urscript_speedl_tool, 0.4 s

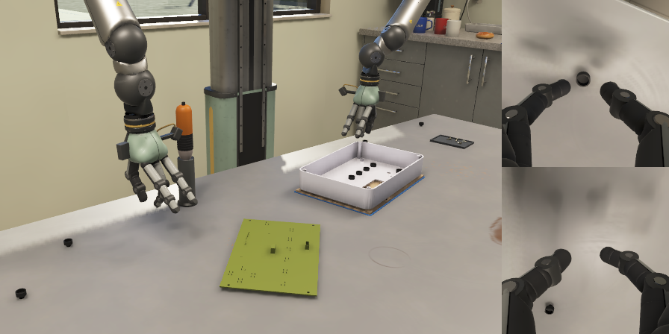R -206 435 974, 5 100 1, 77 -3 -63, 28, tips 0 -23 145, 23 103 129, 0 22 146, -23 103 129. L 365 468 1576, -1 100 -1, 60 1 80, 29, tips 0 24 145, 23 -101 131, 0 -22 147, -23 -103 129. Base. Camera 514, 0 35 94, 100 -1 0

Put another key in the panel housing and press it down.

speedl(in_tool([-0.203, -0.115, 0.001, 0.02, -0.04, 0.00]), a=5) # right
rq_move(197) # right
set_thumb([0.000, -0.003, 0.000]) # right
set_index([0.000, 0.000, 0.000]) # right
set_middle([0.000, 0.000, 0.000]) # right
set_ring([0.000, 0.000, 0.000]) # right
speedl(in_tool([0.000, 0.000, 0.000, 0.00, 0.00, 0.00]), a=5) # left
rq_move(197) # left
set_thumb([0.000, 0.000, 0.000]) # left
set_index([0.000, 0.000, 0.000]) # left
set_middle([0.000, 0.000, 0.000]) # left
set_ring([0.000, 0.000, 0.000]) # left
set_base([0.000, 0.000, 0.000])
